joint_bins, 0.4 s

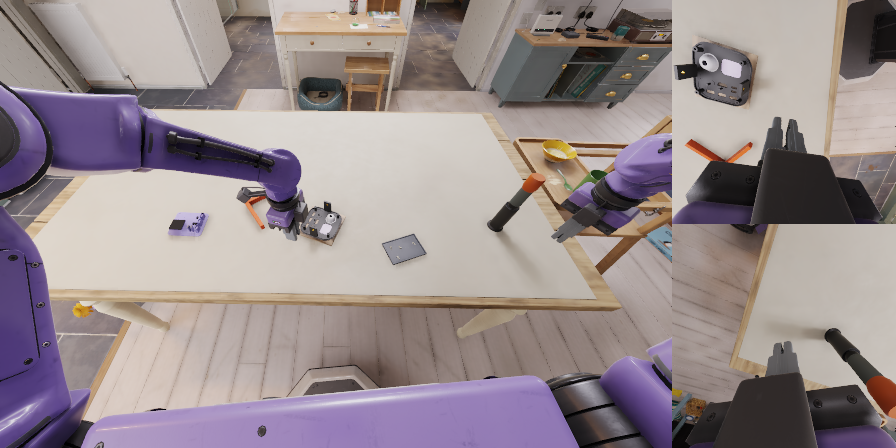R joints 161 29 -34 99 0 -58 -135, 397 -556 180, -1 0 -100, 88 47 0, 2. L joints 137 4 31 101 -17 -55 -52, 481 77 138, 0 0 -100, -93 36 0, 9. Torso joints 705. Base. Camera 123 -6 652, 59 -5 -80, -8 -100 0

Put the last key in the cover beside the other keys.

122 126 137 125 129 127 130 0 131 133 123 134 127 131 128 26 128 128 128 133
